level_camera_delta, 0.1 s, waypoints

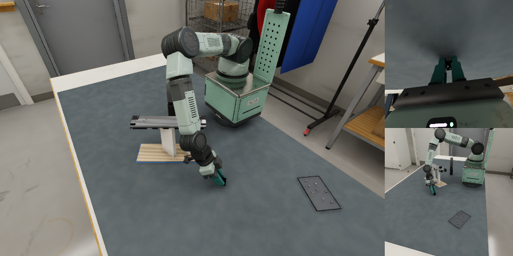R 114 698 505, 50 86 -9, 19 -1 98, 18. Camera 1482, 0 65 76, 100 0 0

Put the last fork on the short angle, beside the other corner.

R495472501500499501482
